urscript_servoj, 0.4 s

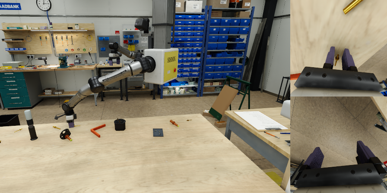R joints 88 5 -64 83 84 -115 76, 516 40 470, 0 0 -100, 0 100 0, 94. L joints 65 49 -112 38 -65 52 37, 525 593 18, 0 -1 -100, 80 -60 0, 24. Torso joints 410. Base. Camera -691 1305 689, 53 -79 -32, -83 -55 -1
servoj([1.5347, 0.0906, -1.1229, 1.4520, 1.4748, -2.0073, 1.3318]) # right
rq_move(0) # right
servoj([1.1301, 0.8482, -1.9621, 0.6667, -1.1314, 0.9049, 0.6533]) # left
rq_move(191) # left
set_torso([0.410])
set_base([0.000, 0.000, 0.0000])

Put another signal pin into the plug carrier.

servoj([1.1202, 0.8347, -1.9617, 0.6452, -1.1314, 0.9013, 0.6501]) # left
